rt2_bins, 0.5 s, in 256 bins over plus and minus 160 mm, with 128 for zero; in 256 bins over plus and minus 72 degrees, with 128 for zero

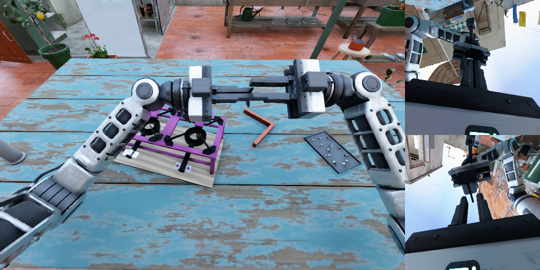R 403 -111 264, -2 100 3, -87 0 -50, 20. L 415 -93 243, 0 -100 1, 87 0 50, 2. Base. Head 0 50. Camera 117 0 460, 64 0 -77, 0 -100 0

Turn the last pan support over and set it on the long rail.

0 128 102 124 125 136 128 171 136 156 121 141 124 127 255 128 128 128 128 128
